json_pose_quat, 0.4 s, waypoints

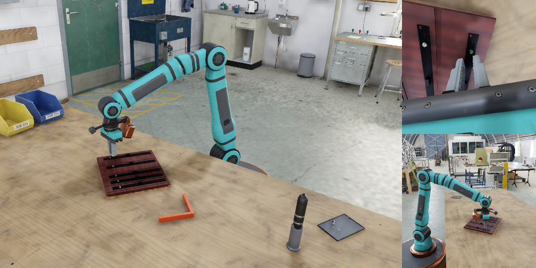R 640 -293 54, -1 -1 -100, -23 -97 1, 16. Base. Camera 1671 807 858, -77 -47 -43, -54 84 5
{"arm": {"position": [0.640, -0.293, 0.054], "rotation": [0.005, 0.993, -0.115, -0.005], "gripper": 0.016}, "base": [0.000, 0.000, 0.000]}

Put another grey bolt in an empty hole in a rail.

{"arm": {"position": [0.623, -0.206, 0.069], "rotation": [0.005, 0.988, 0.150, -0.023]}}
